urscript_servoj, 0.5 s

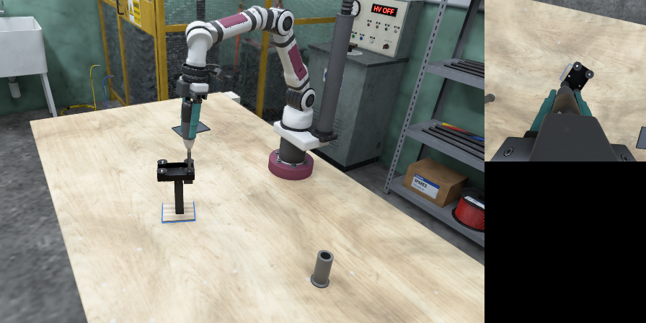R joints -11 25 74 -26 86 -20, 461 86 293, 15 2 -99, 10 -100 -1, 36. Camera 830 913 728, -48 -72 -50, -85 52 6
servoj([-0.1887, 0.4350, 1.2991, -0.4507, 1.5066, -0.3436])
rq_move(142)

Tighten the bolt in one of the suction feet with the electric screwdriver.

servoj([-0.1892, 0.4370, 1.3088, -0.4464, 1.4932, -0.3388])
rq_move(255)
